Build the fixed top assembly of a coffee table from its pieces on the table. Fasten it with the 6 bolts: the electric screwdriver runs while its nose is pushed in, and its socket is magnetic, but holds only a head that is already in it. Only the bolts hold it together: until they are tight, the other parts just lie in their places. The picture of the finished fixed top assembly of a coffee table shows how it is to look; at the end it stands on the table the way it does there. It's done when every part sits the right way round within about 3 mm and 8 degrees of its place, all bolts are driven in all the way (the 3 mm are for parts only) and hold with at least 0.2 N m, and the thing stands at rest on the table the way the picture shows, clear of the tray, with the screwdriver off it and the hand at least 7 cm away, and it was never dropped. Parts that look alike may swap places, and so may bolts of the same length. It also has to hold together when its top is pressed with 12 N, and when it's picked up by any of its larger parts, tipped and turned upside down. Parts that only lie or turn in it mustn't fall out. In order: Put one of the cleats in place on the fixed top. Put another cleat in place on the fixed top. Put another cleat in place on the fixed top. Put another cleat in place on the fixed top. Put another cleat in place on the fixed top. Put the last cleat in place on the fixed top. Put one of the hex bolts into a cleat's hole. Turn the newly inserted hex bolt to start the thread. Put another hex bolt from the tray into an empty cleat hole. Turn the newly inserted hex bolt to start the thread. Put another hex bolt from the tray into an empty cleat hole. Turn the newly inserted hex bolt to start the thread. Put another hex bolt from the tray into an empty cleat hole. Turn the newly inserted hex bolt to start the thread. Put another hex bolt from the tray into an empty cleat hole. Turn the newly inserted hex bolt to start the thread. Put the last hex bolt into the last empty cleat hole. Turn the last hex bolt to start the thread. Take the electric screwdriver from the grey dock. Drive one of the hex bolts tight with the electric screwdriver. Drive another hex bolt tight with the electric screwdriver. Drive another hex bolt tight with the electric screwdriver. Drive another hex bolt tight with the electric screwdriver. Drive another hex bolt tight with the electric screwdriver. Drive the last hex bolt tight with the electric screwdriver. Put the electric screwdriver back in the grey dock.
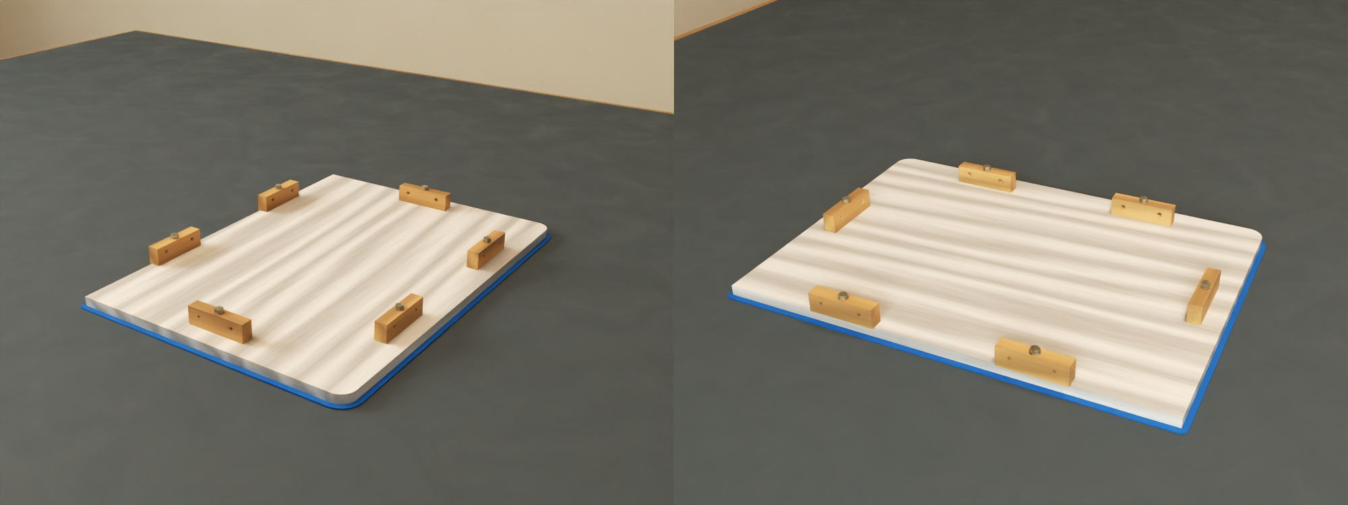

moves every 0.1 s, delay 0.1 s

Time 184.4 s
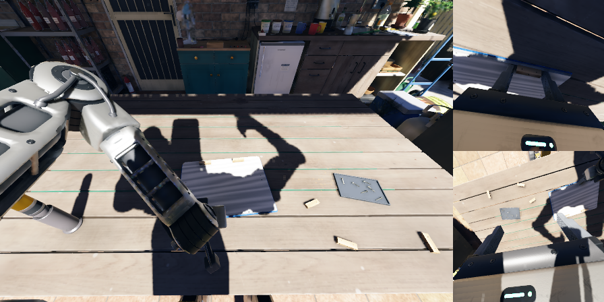C547 R573514288500600500400500501110e614484234 L484615292495590543401500488058e437529306 E501547

L486473506495493498500
L474474511492486497500
L462478516490481497500
L457481518488478497500
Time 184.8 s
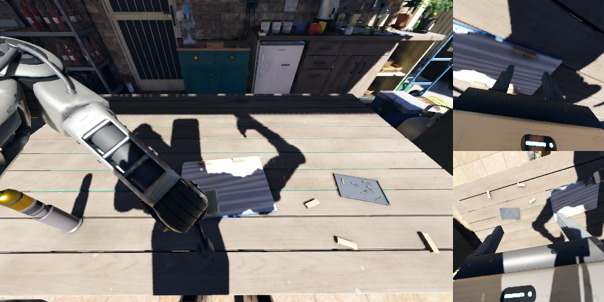C547 R573514288500600500400500501110e614484234 L475605296492594533404502473058e417518300 E501547

L456483519488476497500
L456482518489475499500
L456480516489474500510e464489469
L456477512492473501500
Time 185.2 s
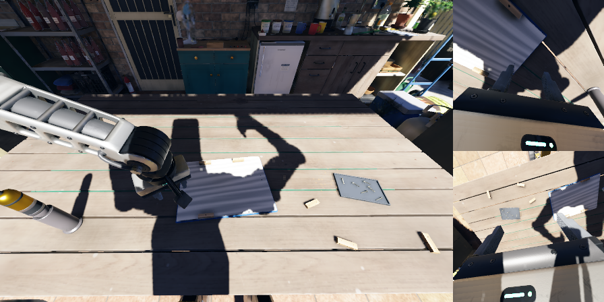C547 R573514288500600500400500501110e614484234 L454595304487599510423496436063e396513286 E501547

L456474507495471502500
L456471502498469502500
L456470500500469503500
L456470499500469504500
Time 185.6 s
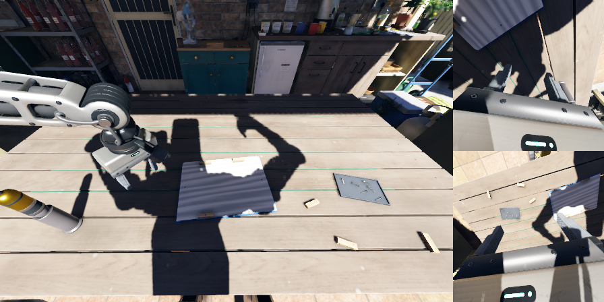C547 R573514288500600500400500501110e614484234 L437584306484599500454492412068e383512271 E501547

L456470498500468504500e483499470
L456471497501468505500
L456473496501469505500
L456478490503470502500
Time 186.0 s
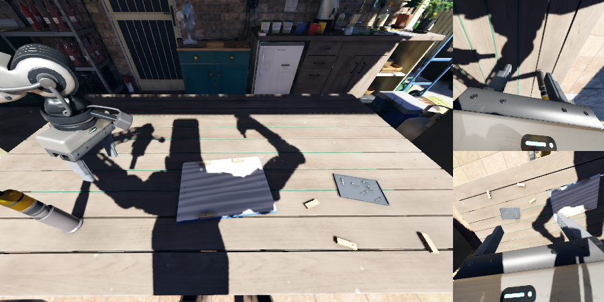C547 R573514288500600501400500501110e614484234 L418572305481598492500491400068e376514258 E501547

L455482482506470499500
L456487474508470496500
L459492470508470494500
L463495470507473494500
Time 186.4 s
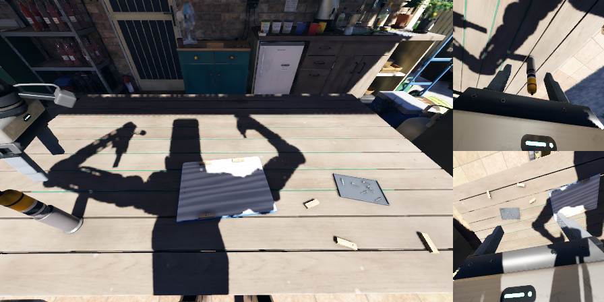C547 R573514288500600500400500501110e615484234 L397565294492600495549499413068e370530236 E501547

L466495472505475494500e502530458
L474496479503481496500
L484497488502489498500e502503481
L492498496501495500500
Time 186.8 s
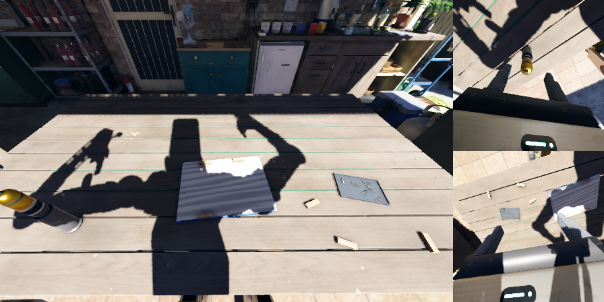C547 R573513288500600500400500501110e614484234 L387563285500600499570499428068e371538222 E501547

hold
hold
hold
hold
hold
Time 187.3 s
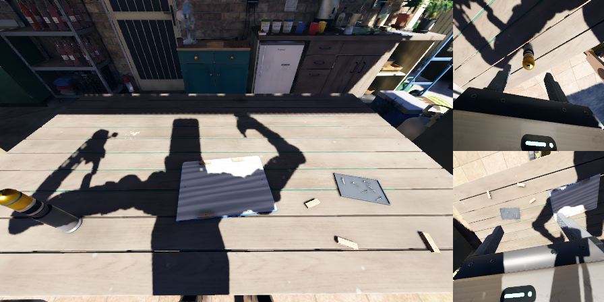C547 R573513288500600501400500501110e614483234 L386562284500600500572500430068e371538221 E501547

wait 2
R502502501
R506505502501501500500
R513511504501503500500e507507497
R519517506501504500500
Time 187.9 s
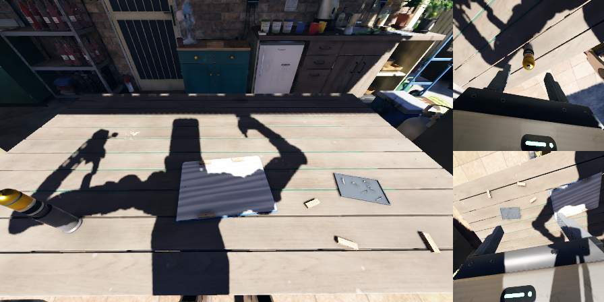C547 R576516289500600501400500503110e616486233 L386562284500600500572500430068e371538221 E501547

R523524508501504500500e512516495
R527530508502504499500e513521493
R528536508502504499500e514526493
R527543508501503499500e515530495
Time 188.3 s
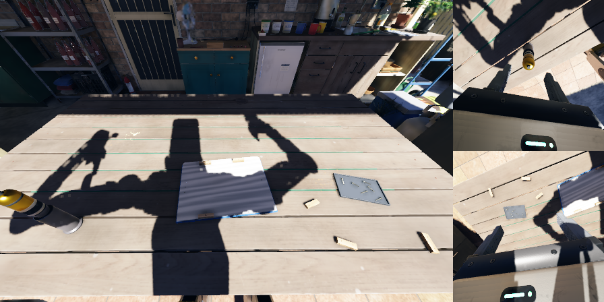C547 R587529293501600504400500509110e622495231 L386563284500600499572500430068e371538221 E501547

R524549508501501499500e515534497
R519553507501499499500e514537499
R512556507501497499500e512539501
R503557507502494499500
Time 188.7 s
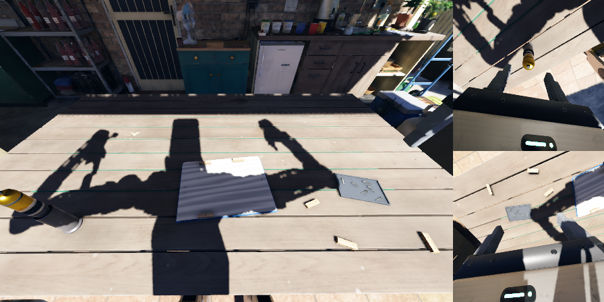C547 R596552296501600505400501508110e628511231 L386562284500600500572500430068e371538221 E501547

R494556507502491500500
R485553507502489500500
R478548506503487500500e502535512
R473542506504486501500e499533512 Le500501500
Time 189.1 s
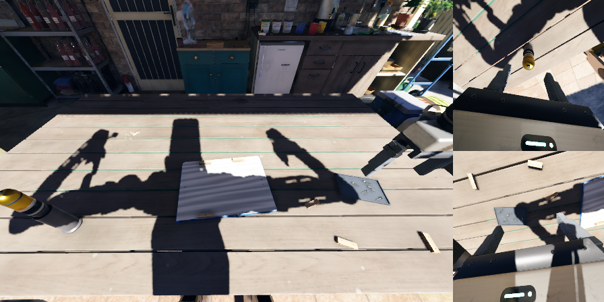C547 R590576299500600508400501492110e630530235 L386563284500600499572500430068e371538221 E501547

R470536506505486501500e497530513
R468530505505486501500e496527514
R469524503504488502500
R473517502504489502500e496517512
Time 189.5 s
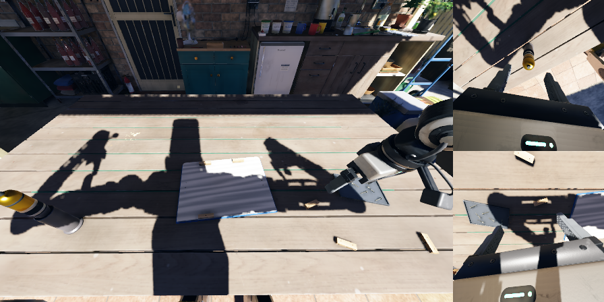C547 R577590301496599515404500472110e628543241 L386563284500600499572500430068e371539221 E501547

R478512501503491502500
R485508501502494501500
R491504500501497501500
R497501500501499500500
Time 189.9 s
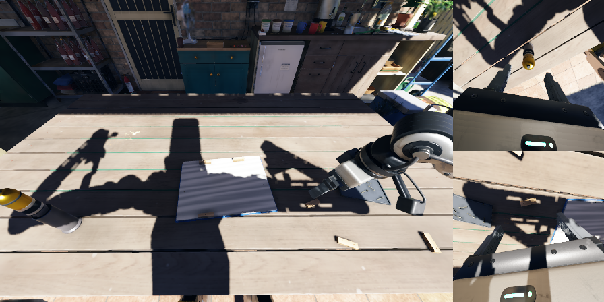C547 R569592301493598518407500462110e627546244 L385562284500600500572500430068e371538222 E501547

R499500500
hold
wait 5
R500501500500500500460
R500513500503500502460
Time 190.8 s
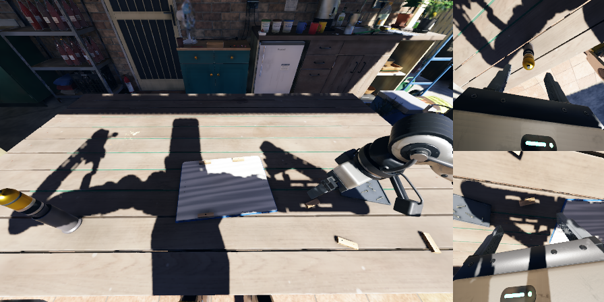C547 R569592301493598518407500462110e627546244 L386562284500600499572500430068e371538222 E501547

R499529501508500504466
R500538500511500505500
R500538500512500505500
R500527500508500503500
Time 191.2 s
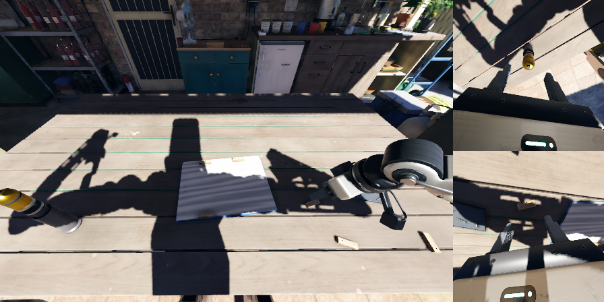C547 R569607302487594532407500462065e629541237 L386562284500600500572500430068e371538222 E501547

R500511499504500501500
hold
hold
hold
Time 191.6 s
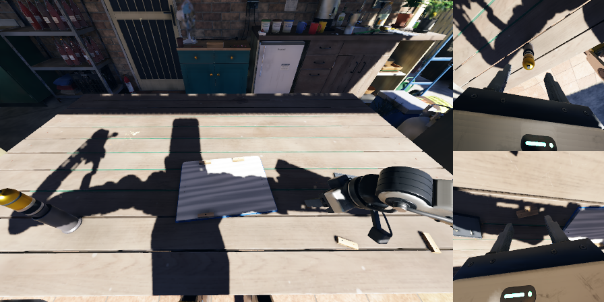C547 R569610301486593535407500462065e629540236 L386562284500600499572500430068e371538222 E501547

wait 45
Re499506496
Re498510494
Re498512494
R500500501500500500500e497513494
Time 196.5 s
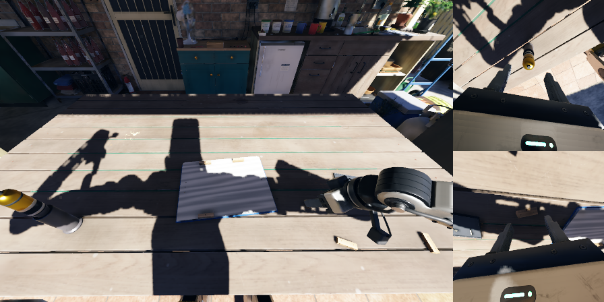C547 R569611301486593535407500462065e628545234 L386563284500600500572500430068e371539221 E501547

Re496516493
Re495519491
R501502500501500501500e496516489
R501504500506501502500
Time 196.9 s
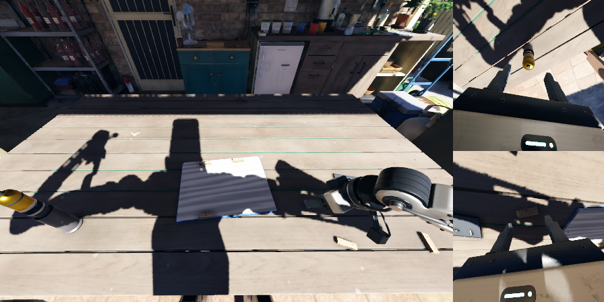C547 R569611302485593535407499462065e627552230 L386563284500600499572500430068e371539221 E501547

R501507500511501504500
R499509499514500506500e502488479
R499510498515500506500
R501509498511501504500
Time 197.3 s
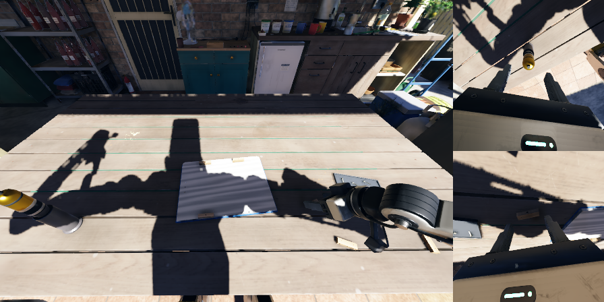C547 R569614301479584550407499463065e627548221 L386562284500600499572500430068e371538221 E501547

R501507498
R500506499
R500504500500500500500
R500503500
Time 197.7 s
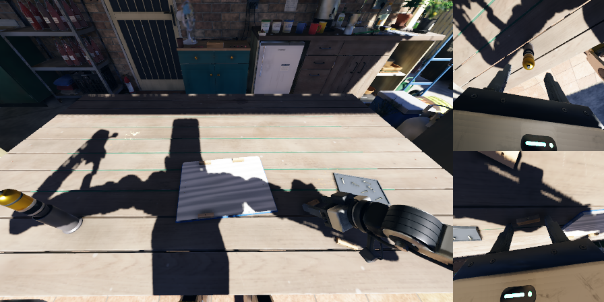C547 R569617301478580556407500464065e626551217 L386562284500600500572500430068e371538221 E501547

R500503500
R500503500
R500503499500500500488
R500502499
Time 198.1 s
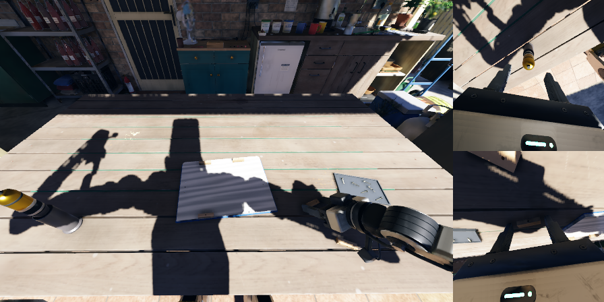C547 R569618301478580556407500464065e625552217 L386562284500600500572500430068e371538221 E501547

R500502499500500500490
R500503499
R500503499499500500497
hold
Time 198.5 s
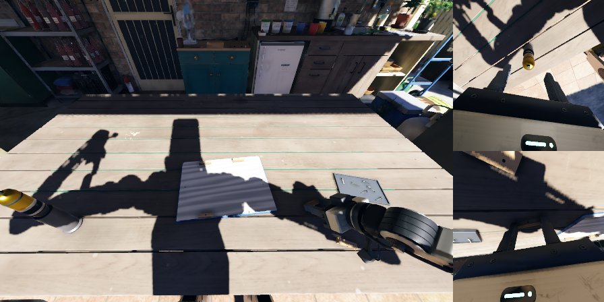C547 R570618301478580556407500463047e625552217 L386562284500600500572500430068e371538221 E501547

R500503499499500500490
hold
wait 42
R500502500
R499493503496501502500
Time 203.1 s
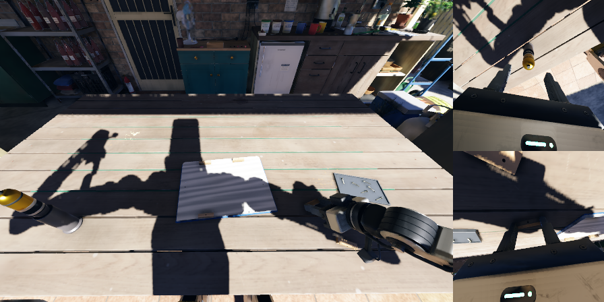C547 R569618301478580555407499464046e625552217 L386562284500600500572500430068e371538221 E501547

R498480508492502505500e508481520
R496473512490503507500
R495476512487505508500
R496480512486506508500e502499522
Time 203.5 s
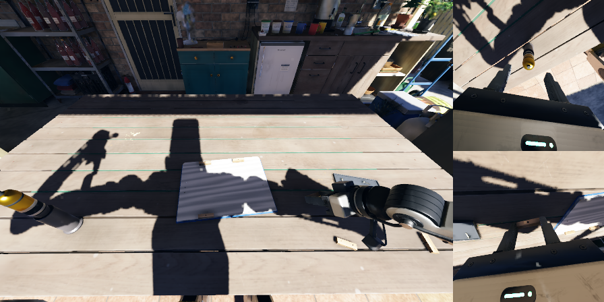C547 R568608306472586543406484471046e629543228 L386563284500600499572500430068e371538221 E501547

R491486511486508510500
R481494507486512514500
R474498506485516516500
R469499506483519518500
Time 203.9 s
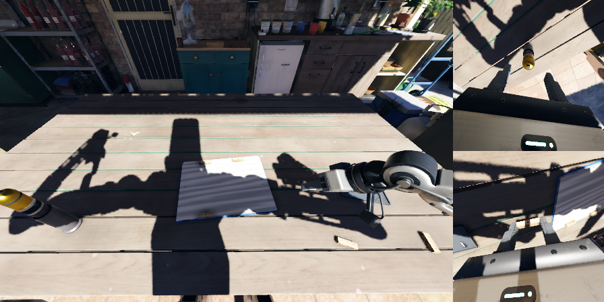C547 R559605309461587530409460497046e625557234 L386562284500600500572500430068e371538221 E501547

R467499506480520518500
R468499506479520517500
R468500506478520516500
R469501506477520516500
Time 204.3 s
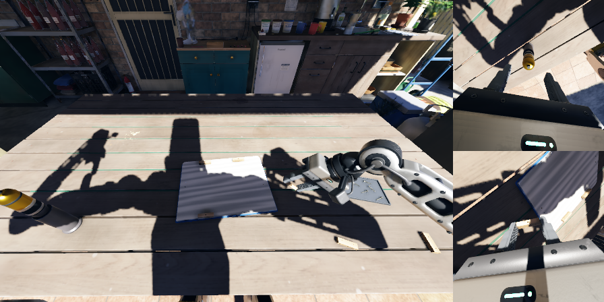C547 R547604311448583517424445534046e616572243 L386562284500600500572500430068e371538221 E501547

R469501506476519515500
R469501505475519514500
R475502507474519512500
R483504510474519511500
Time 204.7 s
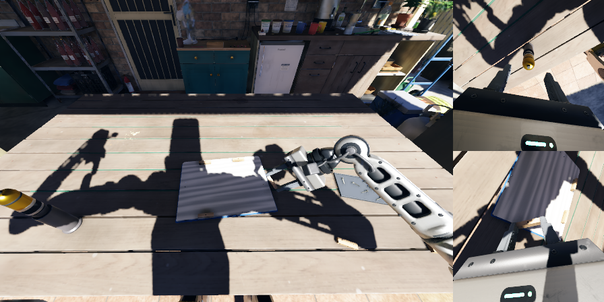C547 R534605314434575504451453573046e606580251 L386562284500600500572500430068e371538221 E501547

R491506514474518510500
R498508516474518509500
R502508515474517507500
R503507514476515506500e486504510
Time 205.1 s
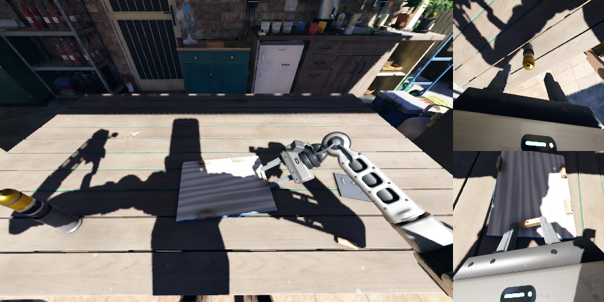C547 R532608320424565495479483596046e600583257 L386562284500600500572500430068e371538221 E501547

R502508510483510504500
R501508506491506502500
R501507502496503501500
R501505501
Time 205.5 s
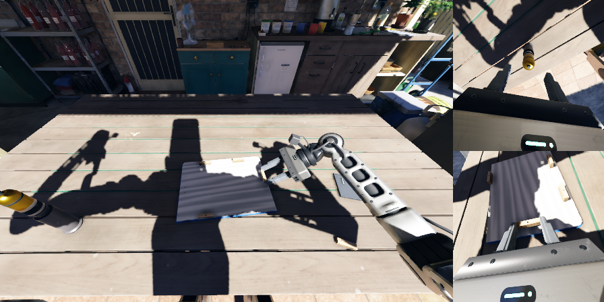C547 R533612323421560492490500599046e597585259 L386563284500600500572500430068e371538221 E501547

R500503500
hold
hold
hold
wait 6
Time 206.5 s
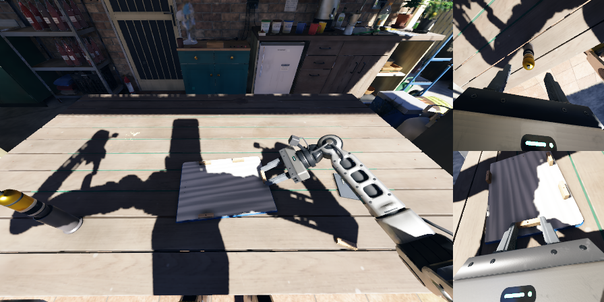C547 R533613323421560492490499599046e597585259 L386563284500600500572500430068e371538221 E501547

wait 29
R500501500499500500500
R499502500
R498504500499499500500
R498504500
R499503500
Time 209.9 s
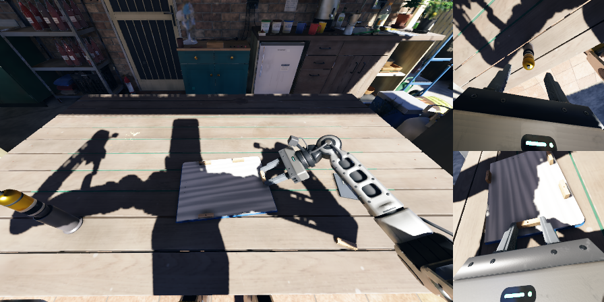C547 R532614323421560491489501599046e596585259 L386563284500600500572500430068e371538221 E501547

R500503500
R501503499
R500502499
R500501500
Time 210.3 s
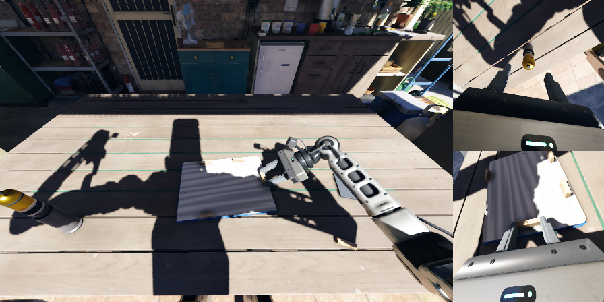C547 R532615323421560491489501599046e596586259 L386563284500600500572500430068e371538221 E501547

R500502500
R500502500
hold
R500502499
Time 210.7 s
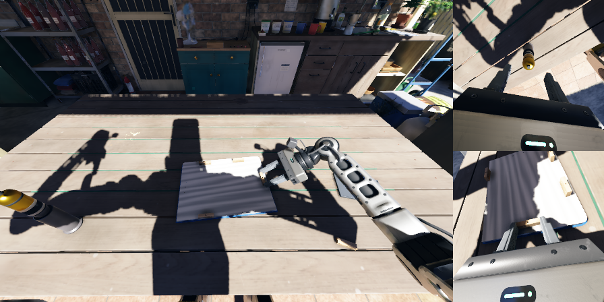C547 R532616323420560491489501599046e596586259 L386563284500600500572500430068e371539221 E501547

hold
hold
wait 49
Re503497502
Re512489504
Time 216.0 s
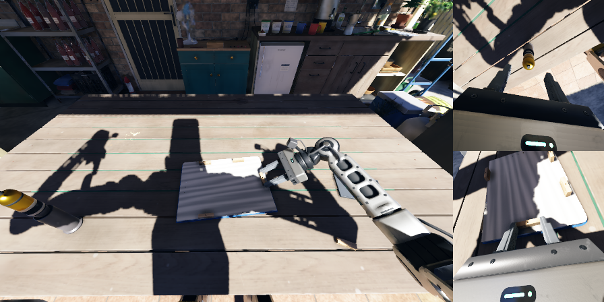C547 R532616323420560491489500599046e596585259 L386563284500600500572500430068e371538221 E501547

Re518482507
Re519479508
Re518478509
Re516478509
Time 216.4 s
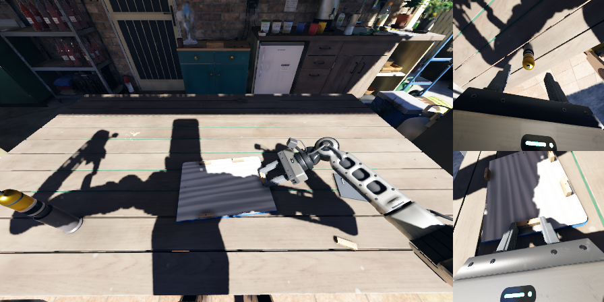C547 R532616323420560491489500599046e604577262 L386563284500600500572500430068e371539221 E501547

Re513478510
Re511478510
Re510478510
Re508479510
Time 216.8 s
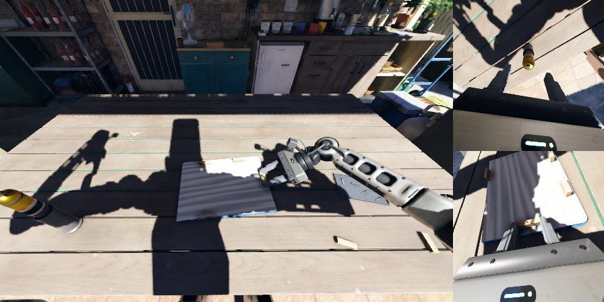C547 R532616323420560491489500599046e609567266 L386562284500600500572500430068e371539221 E501547

Re506480510
Re505480511
Re504480511
Re502481510
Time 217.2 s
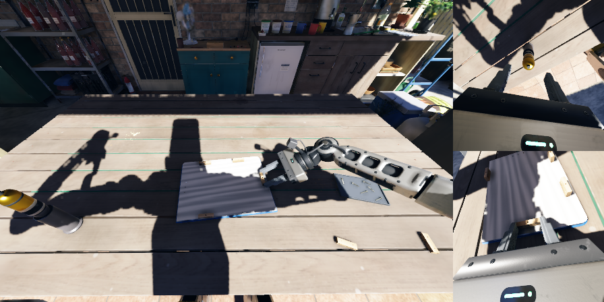C547 R532615323420560491489500599046e612559270 L386563284500600499572500430068e371538221 E501547

Re501481510
Re500482511
Re500482511
Re499483510
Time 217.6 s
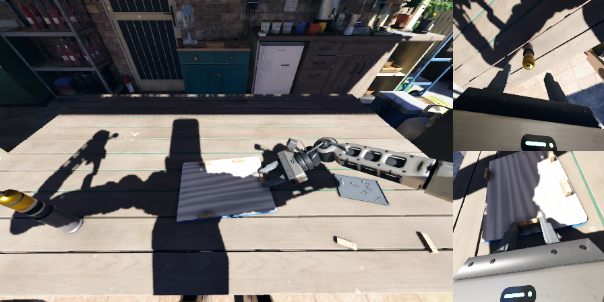C547 R532616323420560491489500599046e612551275 L386563284500600499572500430068e371539221 E501547

hold
hold
hold
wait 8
R500502499499500499514
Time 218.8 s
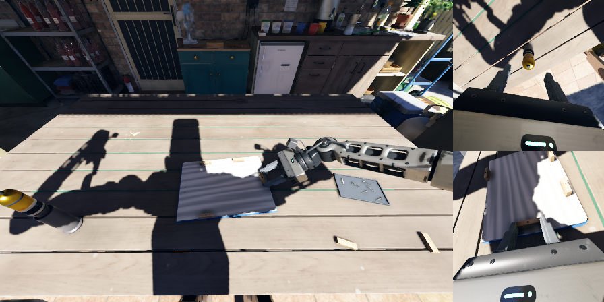C547 R532616323420560491489500599046e612548276 L386563284500600500572500430068e371538221 E501547

R500503500499499499512
R499501501
R500496500
R502489497500499499500
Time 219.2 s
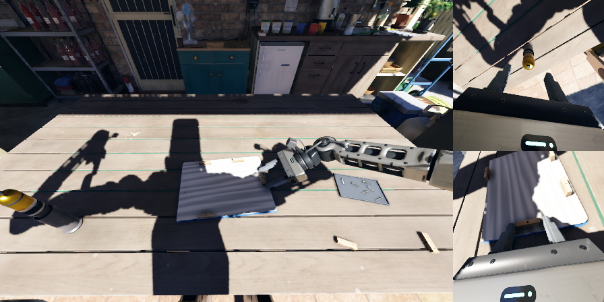C547 R532616323421560490488501599058e612548276 L386563284500600499572500430068e371539221 E501547

R507481493501496498500
R514481486502491496500
R523490477502485494500
R530497470502480494500e509487491
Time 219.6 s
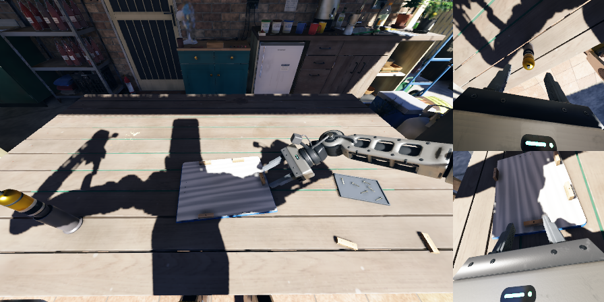C547 R537609318425564484479499598058e616543273 L386563284500600499572500430068e371538221 E501547

R534499465502477494500
R536498463502476495500
R536499463500476497500
R536500464499475498506
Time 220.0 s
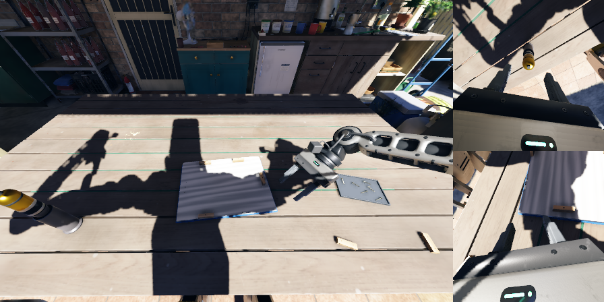C547 R552608303439571463448499585058e620539267 L386562284500600499572500430068e371538221 E501547

R536501464498475499500
R537501463497475501500
R538501462495476503500
R537502464494477503500e504497493
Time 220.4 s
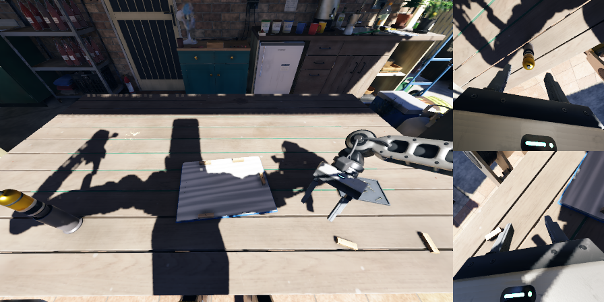C547 R570608285459568439418502557064e623538262 L386562284500600500572500430068e371538221 E501547

R532504467494479504500
R525505473494483504500
R516504483496489503500
R509502492498494502500
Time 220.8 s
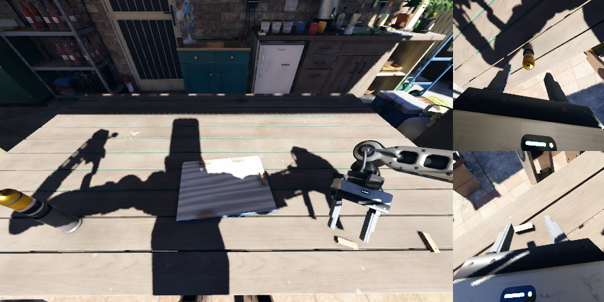C547 R581610274472561426406500535064e623537260 L385562284500600499572500430068e371538221 E501547

R504501497
hold
hold
hold
hold
